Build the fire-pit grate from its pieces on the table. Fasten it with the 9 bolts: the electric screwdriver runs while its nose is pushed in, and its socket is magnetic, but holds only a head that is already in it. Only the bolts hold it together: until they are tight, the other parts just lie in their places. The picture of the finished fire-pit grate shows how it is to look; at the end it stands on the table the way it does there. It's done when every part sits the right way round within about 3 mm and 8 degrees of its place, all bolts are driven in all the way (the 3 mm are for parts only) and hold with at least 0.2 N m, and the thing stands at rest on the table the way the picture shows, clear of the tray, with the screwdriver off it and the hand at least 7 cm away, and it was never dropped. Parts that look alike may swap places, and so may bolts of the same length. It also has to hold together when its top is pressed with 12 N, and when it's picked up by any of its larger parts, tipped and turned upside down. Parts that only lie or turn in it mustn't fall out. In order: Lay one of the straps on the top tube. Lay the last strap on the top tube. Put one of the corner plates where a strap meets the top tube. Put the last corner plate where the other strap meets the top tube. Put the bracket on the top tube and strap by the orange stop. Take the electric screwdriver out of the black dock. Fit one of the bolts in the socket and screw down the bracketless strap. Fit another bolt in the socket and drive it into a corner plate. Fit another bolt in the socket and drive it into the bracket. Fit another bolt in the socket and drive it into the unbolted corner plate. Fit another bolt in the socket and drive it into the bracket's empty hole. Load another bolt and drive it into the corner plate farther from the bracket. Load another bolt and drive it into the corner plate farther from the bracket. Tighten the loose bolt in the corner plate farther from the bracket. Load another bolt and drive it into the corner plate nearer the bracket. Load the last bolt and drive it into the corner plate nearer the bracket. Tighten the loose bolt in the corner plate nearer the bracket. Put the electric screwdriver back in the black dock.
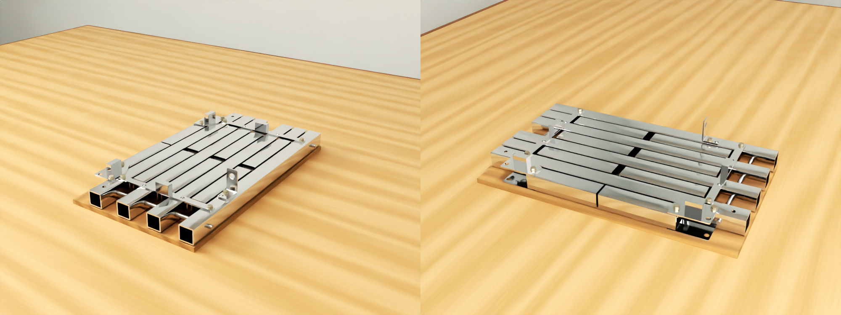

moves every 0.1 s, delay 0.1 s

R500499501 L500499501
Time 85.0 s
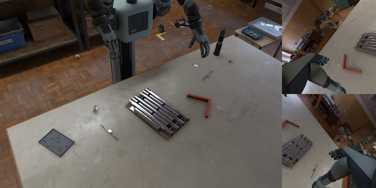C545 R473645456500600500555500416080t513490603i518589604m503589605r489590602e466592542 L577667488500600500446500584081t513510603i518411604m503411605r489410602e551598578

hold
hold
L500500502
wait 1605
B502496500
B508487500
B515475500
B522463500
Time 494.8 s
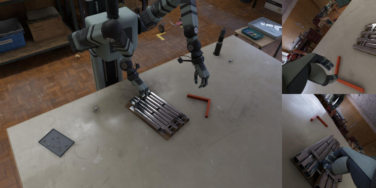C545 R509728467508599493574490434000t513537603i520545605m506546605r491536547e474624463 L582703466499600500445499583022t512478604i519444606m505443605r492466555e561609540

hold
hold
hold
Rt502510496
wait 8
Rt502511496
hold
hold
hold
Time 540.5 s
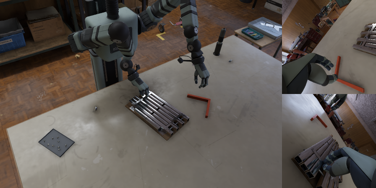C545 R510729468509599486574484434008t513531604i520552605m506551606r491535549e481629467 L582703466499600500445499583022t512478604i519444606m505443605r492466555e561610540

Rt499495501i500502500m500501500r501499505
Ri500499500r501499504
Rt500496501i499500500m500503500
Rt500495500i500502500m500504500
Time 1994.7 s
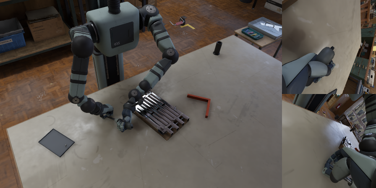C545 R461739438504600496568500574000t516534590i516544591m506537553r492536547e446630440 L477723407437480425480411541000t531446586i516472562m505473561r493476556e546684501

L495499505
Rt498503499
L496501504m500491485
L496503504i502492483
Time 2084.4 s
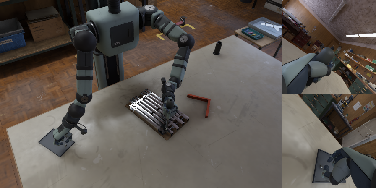C545 R416731392500600500411500455004t515527591i515552592m505537562r492534555e449625443 L529691404433490426426508566000t531445585i516472562m505473561r493476556e565666508

hold
Lr499488489
hold
hold
hold
hold
Lm500490486
hold
Li502492482
hold
Lt498493496
hold
hold
hold
hold
Lt497493495
hold
hold
hold
hold
hold
hold
Lt498494496
hold
hold
Li502492483
hold
hold
hold
Lt498494497
Lr500488489
hold
hold
Lt497494496r499488489
hold
Lm499490486
hold
hold
Lm500490486
Lr498488489
hold
Lt498495497
hold
hold
hold
hold
hold
Lm501490486
hold
hold
Lr499488489
hold
Lm500490486
hold
hold
hold
Lt497494497
hold
hold
hold
hold
hold
hold
hold
hold
hold
Lt498494496
hold
hold
hold
hold
hold
hold
Lm499490486
hold
hold
Lm500490486
hold
hold
hold
hold
hold
hold
Lr500488489
Lm501490486
hold
hold
Lr499488489
hold
Lt497493496
Lr498488489
Lm500490486
hold
Li501492482
hold
hold
hold
hold
Lt498494496
hold
Lm500490486
hold
hold
Li502492483
hold
hold
hold
hold
Lr499488489
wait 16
R500504501
R499510501500499500500
R499513501
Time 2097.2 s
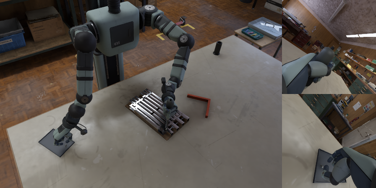C545 R416734392500600501411500454004t515527591i515552592m505537562r492534555e449627442 L529691404433490426426508566000t531445585i516472562m505473561r493476556e565666508

R499513500
R499511500
R499508501 Li502492482
R500504502
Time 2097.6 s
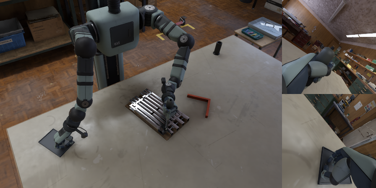C545 R415739392500600500411500454004t515527590i515551591m505537562r492534555e449631440 L529691404433490426426508566000t531445585i516472562m505473561r493476556e565666508

R500501502
hold
Rt500501500
Rt500505500i500496501
hold
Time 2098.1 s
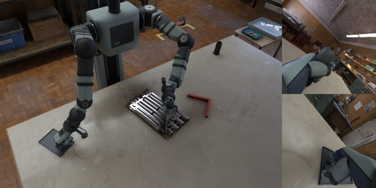C545 R415739392500600500411500454003t515528590i515551591m505537562r492534555e449632440 L529691404433490426426508566000t531445585i516472562m505473561r493476556e565666508

hold
Rt500503500i501496500
Rt500503500i501496500
R501498502i500496500
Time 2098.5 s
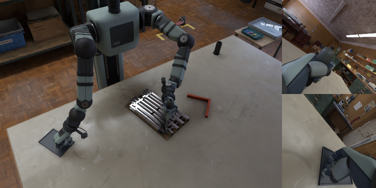C545 R415739392500600500411500454000t515533590i516546591m505537562r492534555e449632440 L529691404433490426426508566000t531445585i516472562m505473561r493476556e565666508

R500499502t500503500i500497500 Lm500490487
R500498502t500500499i500499499
R500496503t501503498i501497498m500500497r500500498
R500494502
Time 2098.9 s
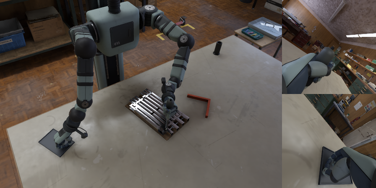C545 R415738392500600501411500454000t515534590i516545592m505537562r492534555e449631441 L529691404433490426426508566000t531445585i516472562m505473561r493476556e565666508

R500492501t500504498i500496498r500500497
R500491501i500496498m500500497
R500493502r500500498 L500499502m500490486
Rm500500497r500500498 Li503492483
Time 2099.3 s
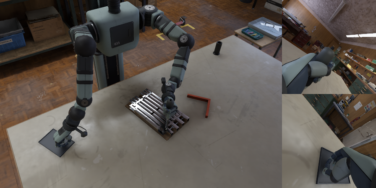C545 R415736392500600501411500454000t515534590i516545592m505537558r492534552e449629441 L529691404433490426426508566000t531445585i516472562m505473561r493476556e565666508

Rm500500497r500500498
Rr500500498
Rm500500498r500500498
Rm500501498r500501498
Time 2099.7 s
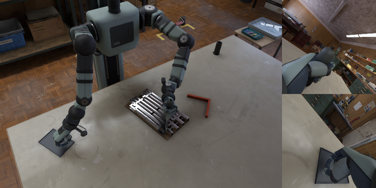C545 R415735392500600501411500454000t515534590i516545592m505537554r492534549e449628441 L529691404433490426426508566000t531445585i517472562m505473561r493476556e565666508

hold
Rr500501499 Li502492483
Rr500501499
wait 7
Li501492483
hold
hold
hold
hold
hold
hold
Lm500491485
hold
hold
hold
Ri501495497
hold
R501498501500499500500 L499497501
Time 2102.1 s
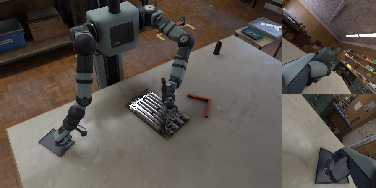C545 R415735392500600501411500454000t515534590i516544591m505538553r492536548e449628441 L529691404433490426426508566000t531445585i516472562m504473561r493476556e565666508

R504494505500494500500 L495488500501500501500i502492482
R508490509500488500500 L489477499503501504500
R512491514500481500500 L477471498507502509500
R516495517500475500500 L464472497512502514500
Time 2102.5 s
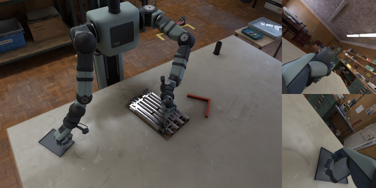C545 R418733394500600501417500444000t515534590i516544591m505538553r492536548e450624444 L526685403433489427426503567000t531445585i516472562m504473561r493476556e565660508

R517499518500471501500e509492509 L454485495515503519500m500490486
R516500517501470501500 L452501494517503522500
R515500516501469500500 L458521494519504523500
R514499515500469500500 L467533495519504524500r500488489
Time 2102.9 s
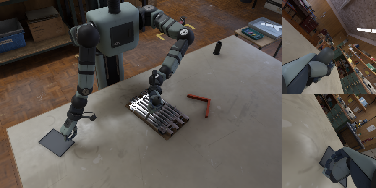C545 R425733402498600502452501412000t515534590i516544591m505538553r492536548e451620447 L505684400433485427436463567000t531445585i516472562m504473561r493476556e560660504

R513499515500469500500 L474543497520504524500
R513499514500469500500 L478545499519504524500
R513499514500469500500 L478545499518503523500
R513499514500469501500 L477544499517503521500r499488489
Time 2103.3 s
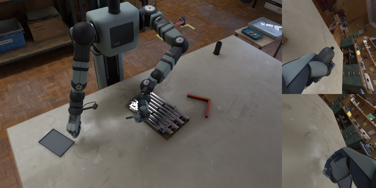C545 R431733407498600501495500400000t515534590i516544591m505538553r492536548e445618446 L495702398435482426459427555000t531445585i516472562m504473561r493476556e554672501

R512499513500468501500 L478540501514503517500
R512499513500468500500t500503499 L481535503511502513500
R512500513500468500500 L482526507508502509500i502492483
R512500513500468500500 L482517511505501506500r498488489
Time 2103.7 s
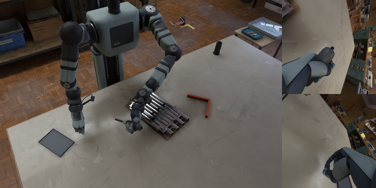C545 R436733412497600499539501408000t515533590i516544591m505538553r492536548e433618444 L486718399436480426478412542000t531445585i516472562m504473561r493476556e547681501

R511500513499468500500 L485510512
R511500513499469500500 L488505511
R511501513500469501500 L493501507
R512500512500468501500
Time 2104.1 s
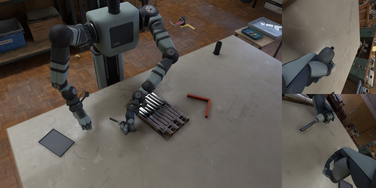C545 R440733416497600497572500430000t515533591i516544591m505538553r492536548e426620442 L481721402437480425480411541000t531445585i516472562m504473561r493476556e546684501

R512499513500468500500 L500498502
R512499513499469500500t500504498
R512500513499469500500 Lm501490486
R513500513500469500500
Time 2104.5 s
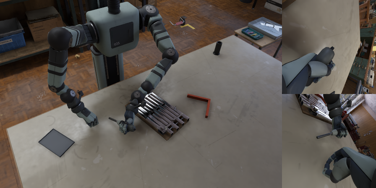C545 R446733422498600495597500475000t515533591i516544591m505538553r492536548e427622441 L481721403437480425480411541000t531445585i516472562m505473561r493476556e546684501

R513500513500469500500
R513500514499469500500
R514500516499469500500 Lm500490486
R514500516500469500500
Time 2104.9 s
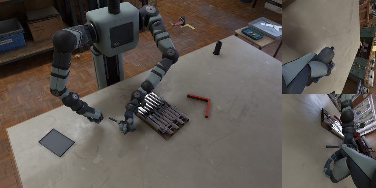C545 R451734427501600494598501520000t515533591i516544591m505538553r492536548e433624440 L481721402437480425480411541000t531445585i516472562m505473561r493476556e546684501

R514500516500471500500
R514500516500472500500
R513501516500475500500
R512502514500479499500
